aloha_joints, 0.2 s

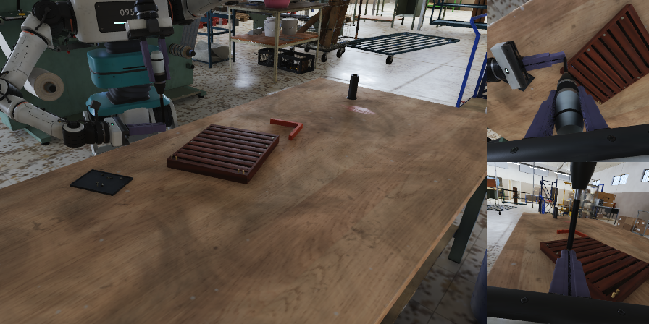R joints 33 40 -57 85 -39 53 -100, 439 -10 99, 0 99 -11, 100 0 -1, 2. L joints 107 15 -88 104 -92 92 -90, 446 1 264, 34 0 -94, 0 100 0, 37. Torso joints 340. Base. Camera 1524 -322 559, -77 44 -47, 49 87 0
[1.865, 0.255, -1.542, 1.822, -1.614, 1.597, -1.578, 0.29, 0.578, 0.695, -0.987, 1.483, -0.678, 0.921, -1.740, 0.01, 0.340, 0.000, 0.000, 0.000]

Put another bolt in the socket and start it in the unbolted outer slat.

[1.856, 0.254, -1.549, 1.827, -1.624, 1.590, -1.572, 0.00, 0.577, 0.696, -0.987, 1.484, -0.676, 0.921, -1.741, 0.00, 0.340, 0.000, 0.000, 0.000]
